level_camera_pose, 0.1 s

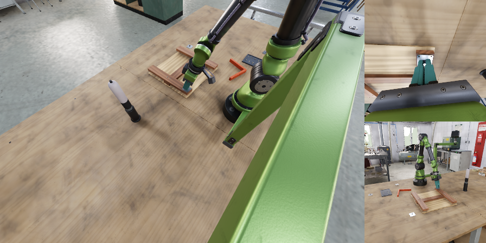R 22 471 456, -26 96 12, -43 0 -90, 7. Camera 527, 0 88 47, 100 0 0
R506618364474596512457500410007

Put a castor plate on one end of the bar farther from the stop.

R506618364474596512457500410000
